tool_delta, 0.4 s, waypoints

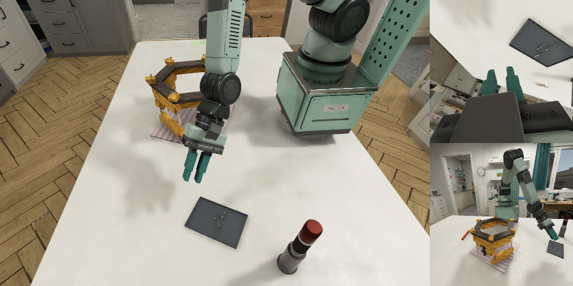R -58 450 325, -31 77 -56, 89 44 11, 20. Camera 584, -1 72 70, 100 1 0

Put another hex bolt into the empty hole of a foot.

R476560544505482547500
